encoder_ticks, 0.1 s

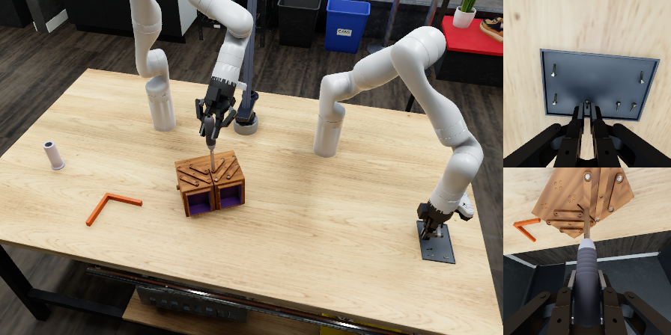R joints 41 20 -36 102 56 72 68, 400 -12 307, 64 -14 -76, 23 97 1, 29. L joints -31 46 22 99 -25 41 -31, 403 675 28, 0 0 -100, 99 14 0, 8. Camera 1250 296 1046, -69 -15 -70, -22 98 1
2512,2272,1633,3208,2688,2872,2817,29,1693,2569,2303,3170,1765,2510,1694,8

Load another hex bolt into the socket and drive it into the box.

2512,2271,1633,3207,2688,2873,2816,0,1692,2572,2302,3170,1764,2507,1695,3
